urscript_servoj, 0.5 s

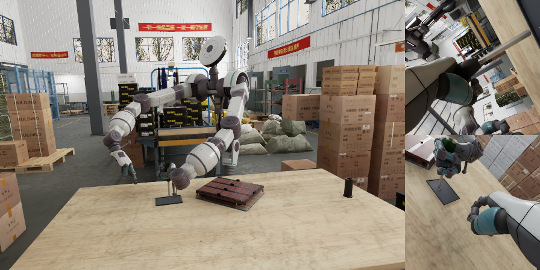R joints 87 21 -110 50 -44 45 111, 833 -73 121, 0 0 -100, 26 97 0, 0, tips 44 95 117, 40 136 149, 8 50 80. L joints 66 23 -83 36 -13 99 -23, 726 53 174, 25 -97 3, 97 25 -8, 0, tips 48 -77 128, 29 -51 82, 7 -50 81. Torso joints 567. Base. Camera 1662 1114 630, -78 -59 -19, -60 80 -3
servoj([1.5123, 0.3687, -1.9254, 0.8709, -0.7622, 0.7780, 1.9400]) # right
rq_move(255) # right
set_thumb([0.044, 0.095, 0.117]) # right
set_index([0.040, 0.136, 0.149]) # right
set_middle([0.008, 0.050, 0.080]) # right
servoj([1.1454, 0.3959, -1.4430, 0.6277, -0.2346, 1.7264, -0.4069]) # left
rq_move(255) # left
set_thumb([0.048, -0.077, 0.128]) # left
set_index([0.029, -0.051, 0.082]) # left
set_middle([0.007, -0.050, 0.081]) # left
set_torso([0.567])
set_base([0.000, 0.000, 0.0000])

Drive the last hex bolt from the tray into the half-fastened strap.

servoj([1.5115, 0.3709, -1.9254, 0.8733, -0.7623, 0.7771, 1.9393]) # right
set_index([0.040, 0.137, 0.149]) # right
servoj([1.1702, 0.5086, -1.4310, 0.9103, -0.2241, 1.5645, -0.3209]) # left
set_thumb([0.046, -0.080, 0.126]) # left
set_index([0.030, -0.058, 0.072]) # left
set_middle([0.007, -0.057, 0.073]) # left
